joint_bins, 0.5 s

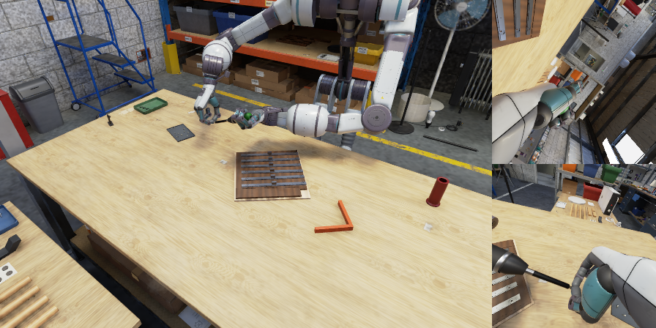R joints 10 61 -3 118 48 -68 57, 561 -423 140, -6 31 -95, 90 -39 -18, 0, tips 24 50 133, 28 65 135, 9 54 84. L joints 53 7 -83 90 -78 -66 -99, 625 -257 295, 43 -36 83, -89 -3 46, 0, tips 85 -116 98, 31 -59 99, 7 -53 92. Torso joints 523. Base. Camera 1591 313 844, -70 -39 -60, -47 88 -3

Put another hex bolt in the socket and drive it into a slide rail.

135 128 123 125 134 123 125 0 128 128 128 128 128 128 128 128 128 128 128 128 128 128 128 128 0 128 128 128 128 128 128 128 128 128 128 128 128 128
